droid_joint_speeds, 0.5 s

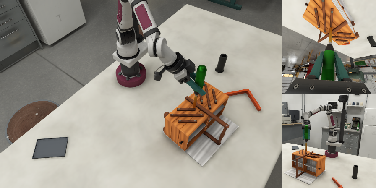R joints 28 13 103 32 61 -105, 453 -82 295, 55 36 -75, -56 83 -1, 32. Camera 645 -603 921, -44 45 -78, 77 64 -6

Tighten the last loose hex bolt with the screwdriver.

[0.00, 0.02, 0.04, 0.05, -0.05, -0.05, 1.00]
